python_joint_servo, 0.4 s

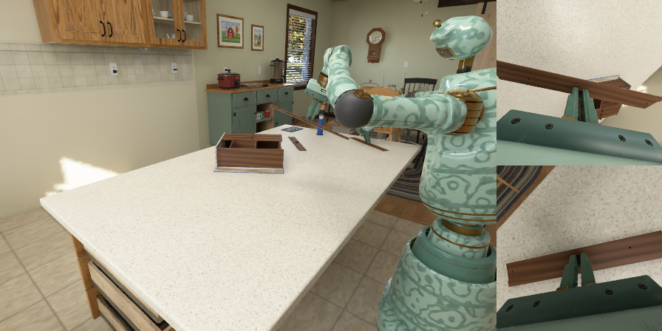R joints 89 53 -96 50 -139 104 93, 528 -587 781, -24 -35 -91, -82 57 1, 7. L joints 106 57 -66 117 130 -127 -146, 513 265 1055, 37 0 -93, 86 37 35, 7. Torso joints 231. Base. Camera 66 1185 1240, 58 -73 -35, -78 -62 0
right.servo_j([1.560, 0.919, -1.675, 0.874, -2.430, 1.819, 1.620])
right.gripper.move(0.007)
left.servo_j([1.849, 0.992, -1.154, 2.042, 2.261, -2.212, -2.550])
left.gripper.move(0.007)
torso.move(0.231)
base.move(0.000, 0.000, 0.000)

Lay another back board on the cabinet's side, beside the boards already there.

right.servo_j([1.572, 0.927, -1.679, 0.885, -2.434, 1.830, 1.615])
right.gripper.move(0.000)
left.servo_j([1.849, 0.993, -1.154, 2.042, 2.262, -2.213, -2.550])
left.gripper.move(0.000)
